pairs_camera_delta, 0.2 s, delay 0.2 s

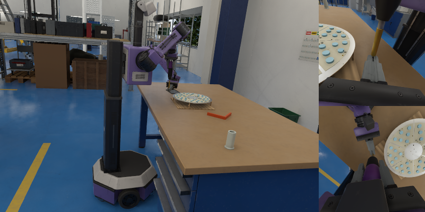R 93 -311 1926, -2 89 45, 93 18 -32, 35. L 80 -138 1988, -32 53 -78, -95 -16 27, 1. Base. Camera 523, 8 -95 -29

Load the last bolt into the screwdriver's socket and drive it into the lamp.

R: position x=-1 y=+0 z=+1 rotation rx=+1.2 ry=-19.3 rz=-6.4 grip=-35 | L: position x=+0 y=-1 z=+0 rotation rx=-0.3 ry=+0.1 rz=+0.1 grip=-1 | base forward=+0 left=+0 turn_left=+0.0
